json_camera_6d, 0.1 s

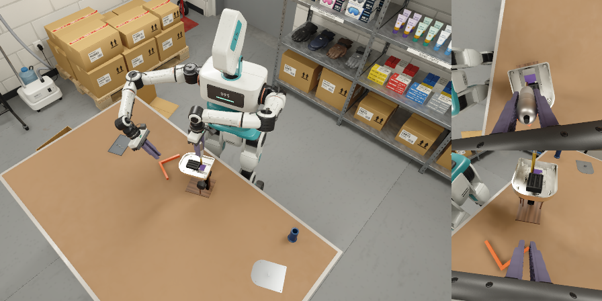R -367 27 1778, 55 63 55, -29 76 -59, 12. L -129 1 1649, 0 61 79, -38 73 -57, 33. Base. Camera 1615, 0 -61 -79
{"right": {"position": [-0.367, 0.027, 1.778], "rotation": [0.784, -0.165, -0.598, -0.288, 0.757, -0.587], "gripper": 0.012}, "left": {"position": [-0.129, 0.001, 1.649], "rotation": [0.923, 0.303, -0.236, -0.384, 0.729, -0.567], "gripper": 0.033}, "base": [0.000, 0.000, 0.000]}

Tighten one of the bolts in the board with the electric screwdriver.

{"right": {"position": [-0.367, 0.028, 1.778], "rotation": [0.784, -0.165, -0.598, -0.288, 0.758, -0.586], "gripper": 0.012}, "left": {"position": [-0.129, 0.004, 1.653], "rotation": [0.922, 0.306, -0.238, -0.387, 0.728, -0.565], "gripper": 0.000}, "base": [0.000, 0.000, 0.000]}
